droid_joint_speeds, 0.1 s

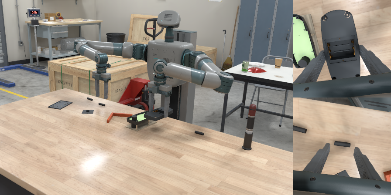R joints 97 59 -100 135 -90 85 -105, 436 -277 69, 0 0 -100, 0 100 0, 64. L joints 83 48 -73 109 -90 103 57, 571 271 122, 0 0 -100, 6 100 0, 89. Torso joints 580. Camera 1917 1129 730, -78 -54 -31, -58 81 3

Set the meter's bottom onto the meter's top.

[-0.12, -0.01, -0.05, 0.00, -0.15, -0.07, 0.02, 0.50, 0.00, -0.13, -0.01, 0.05, 0.00, 0.00, 0.18, 0.38, 0.000]
